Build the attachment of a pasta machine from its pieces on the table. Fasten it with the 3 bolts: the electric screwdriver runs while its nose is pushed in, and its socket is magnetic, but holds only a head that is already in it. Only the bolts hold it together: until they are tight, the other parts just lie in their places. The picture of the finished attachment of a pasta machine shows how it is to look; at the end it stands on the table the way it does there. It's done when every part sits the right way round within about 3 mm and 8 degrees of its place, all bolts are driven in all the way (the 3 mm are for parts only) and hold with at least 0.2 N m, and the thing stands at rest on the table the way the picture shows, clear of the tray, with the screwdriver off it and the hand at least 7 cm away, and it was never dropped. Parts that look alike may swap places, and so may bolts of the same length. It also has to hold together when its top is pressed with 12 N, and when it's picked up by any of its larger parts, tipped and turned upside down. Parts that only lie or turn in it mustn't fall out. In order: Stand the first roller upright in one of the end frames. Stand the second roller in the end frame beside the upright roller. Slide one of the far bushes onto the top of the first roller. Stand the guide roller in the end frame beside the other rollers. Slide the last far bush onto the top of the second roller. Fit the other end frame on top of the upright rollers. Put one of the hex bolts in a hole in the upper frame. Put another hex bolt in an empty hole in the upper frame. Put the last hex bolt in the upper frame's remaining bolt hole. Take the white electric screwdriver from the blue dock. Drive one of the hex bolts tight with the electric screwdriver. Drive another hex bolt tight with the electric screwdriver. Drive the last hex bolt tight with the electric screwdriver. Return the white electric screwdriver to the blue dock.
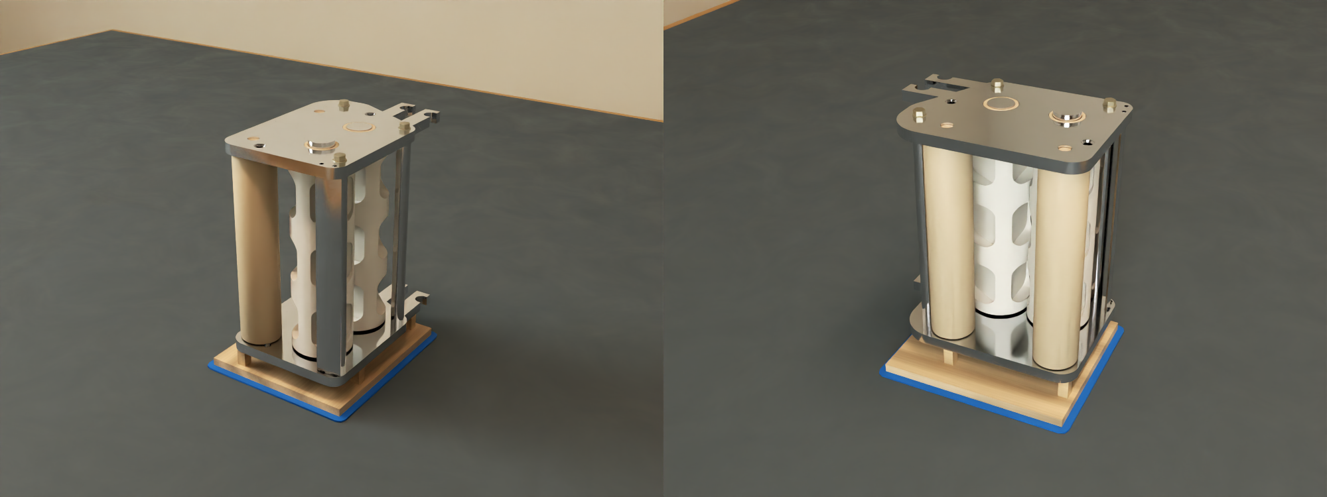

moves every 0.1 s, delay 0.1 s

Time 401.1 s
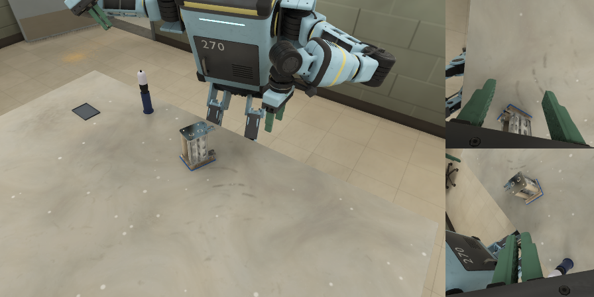C542 R409601503561575474423550461006e364607579 L539650439498600500445499416060e611614463

R544481475485490493500
R544482475485491493500 L500500500
R544485475485491493500e504503470
R544487475484491493500
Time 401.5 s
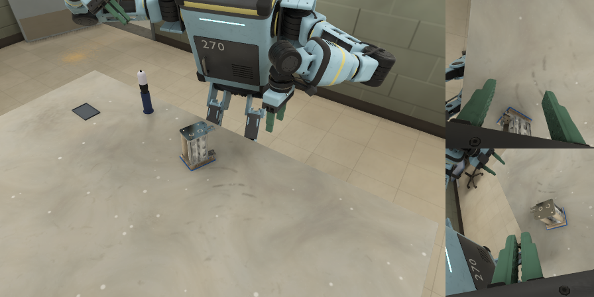C542 R429592492572562469434546440006e365608564 L539650439499600499445499417060e611613463

R543488476483492494500
R542490476483493494500
R542491476483493494500
R541493476482494494500
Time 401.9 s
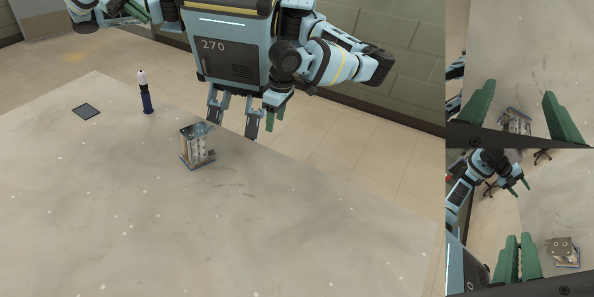C542 R447587482581547465447534422006e368611551 L539650439499600500445499417060e611613462

R539494477482495495500
R537495477482495495500
R535496478482495495500
R531496480484496495500
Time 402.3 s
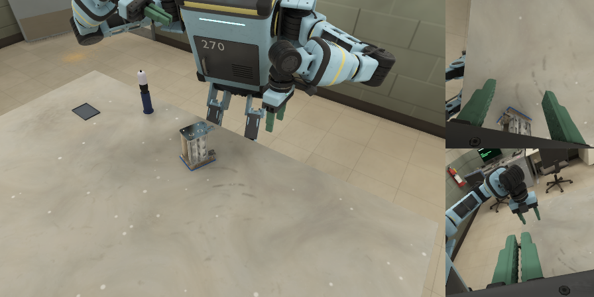C542 R464585472587531462456515411006e374616537 L539650439499600500445499417060e611613462

R525497484487498496500
R517498489490499497500
R511499494493499498500 L500500500
hold
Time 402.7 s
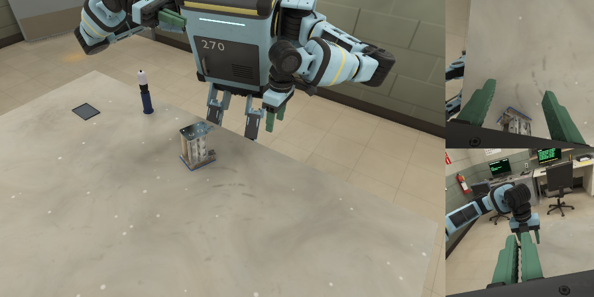C542 R475583465590518461460500408006e381622528 L539650439499600500445499417060e611613462

hold
R500500500
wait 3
B500502498
B498506492
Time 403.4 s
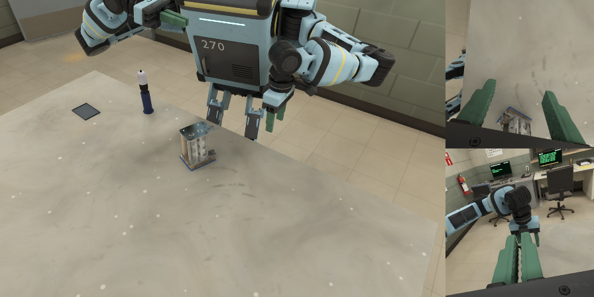C542 R475583465590518461460500408006e381622527 L539650439499600500445499417060e611613463

B497511484
B496517476
B495522470
B494526464
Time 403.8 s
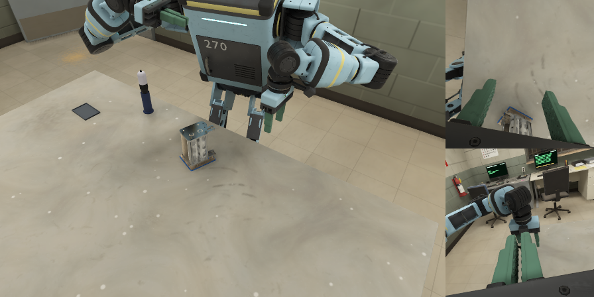C542 R475583467588518457456500410006e384622533 L538650437499600500441499419060e611613458

B493530458
B492533454
B492535451
B492536450
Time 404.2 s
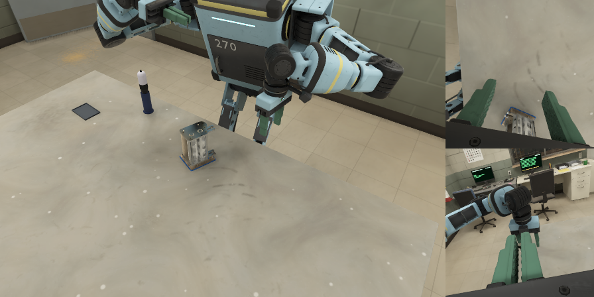C542 R476583470582518446445500416006e393622547 L535650433499600500432499427060e610613445

B492537449
B492537449
B492536451
B493533453
